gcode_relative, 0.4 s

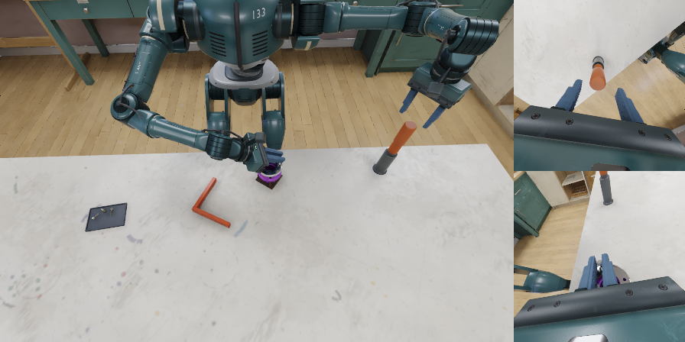R 414 117 105, -21 82 -54, 98 21 -5, 11. L 399 473 255, 0 0 -100, -82 -58 0, 61. Base. Camera 882 43 724, -56 0 -83, 2 100 -1

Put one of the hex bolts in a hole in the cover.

T1 G91 G1 X1.5 Y-6.4 Z-2.7 A12.2 B3.2 C0.2 S0.0
